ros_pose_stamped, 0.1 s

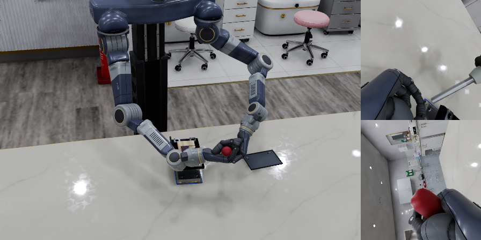R 623 85 269, -12 75 66, 79 47 -40, 0, tips 35 63 103, 20 36 71, 6 36 68, -9 32 63, -22 31 60. L 515 95 102, -6 -97 -23, -72 -12 68, 0, tips 18 -41 106, 19 -52 108, 7 -45 63, -10 -43 56, -22 -42 51. Base. Camera 1620 -558 1149, -76 32 -57, 38 93 2
right_pose: {position: {x: 0.6233, y: 0.0851, z: 0.2685}, orientation: {x: -0.345, y: -0.231, z: -0.380, w: 0.826}}
right_gripper: {position: 0.0000}
right_thumb: {thumb_x: 0.0352, thumb_y: 0.0626, thumb_z: 0.1029}
right_index: {index_x: 0.0197, index_y: 0.0356, index_z: 0.0709}
right_middle: {middle_x: 0.0058, middle_y: 0.0363, middle_z: 0.0683}
right_ring: {ring_x: -0.0092, ring_y: 0.0325, ring_z: 0.0631}
right_little: {little_x: -0.0220, little_y: 0.0313, little_z: 0.0600}
left_pose: {position: {x: 0.5147, y: 0.0953, z: 0.1020}, orientation: {x: 0.715, y: -0.326, z: 0.222, w: 0.578}}
left_gripper: {position: 0.0000}
left_thumb: {thumb_x: 0.0179, thumb_y: -0.0411, thumb_z: 0.1062}
left_index: {index_x: 0.0194, index_y: -0.0522, index_z: 0.1077}
left_middle: {middle_x: 0.0065, middle_y: -0.0447, middle_z: 0.0630}
left_ring: {ring_x: -0.0105, ring_y: -0.0427, ring_z: 0.0558}
left_little: {little_x: -0.0216, little_y: -0.0417, little_z: 0.0508}
base: {forward: 0.0000, left: 0.0000, turn_left: 0.000}

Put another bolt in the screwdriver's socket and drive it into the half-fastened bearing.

right_pose: {position: {x: 0.6233, y: 0.0854, z: 0.2693}, orientation: {x: -0.347, y: -0.231, z: -0.380, w: 0.826}}
right_thumb: {thumb_x: 0.0340, thumb_y: 0.0645, thumb_z: 0.1021}
right_index: {index_x: 0.0218, index_y: 0.0446, index_z: 0.0549}
right_middle: {middle_x: 0.0054, middle_y: 0.0451, middle_z: 0.0570}
right_ring: {ring_x: -0.0103, ring_y: 0.0435, ring_z: 0.0542}
right_little: {little_x: -0.0218, little_y: 0.0404, little_z: 0.0490}
left_pose: {position: {x: 0.5146, y: 0.0952, z: 0.1021}, orientation: {x: 0.715, y: -0.326, z: 0.222, w: 0.578}}
left_gripper: {position: 0.0001}
left_thumb: {thumb_x: 0.0208, thumb_y: -0.0556, thumb_z: 0.0977}
left_index: {index_x: 0.0224, index_y: -0.0371, index_z: 0.0956}
left_middle: {middle_x: 0.0065, middle_y: -0.0452, middle_z: 0.0632}
left_ring: {ring_x: -0.0108, ring_y: -0.0429, ring_z: 0.0556}
left_little: {little_x: -0.0211, little_y: -0.0417, little_z: 0.0507}
base: {forward: 0.0000, left: 0.0002, turn_left: 0.000}
